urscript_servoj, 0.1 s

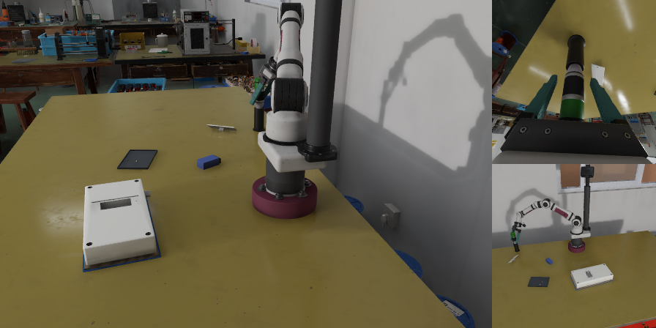R joints 108 53 67 19 58 -96, -78 -580 882, 33 -37 -87, 74 67 -1, 66. Camera 314 918 1303, -20 -89 -41, -97 22 0
servoj([1.8828, 0.9236, 1.1720, 0.3401, 1.0058, -1.6748])
rq_move(44)

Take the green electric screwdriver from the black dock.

rq_move(171)
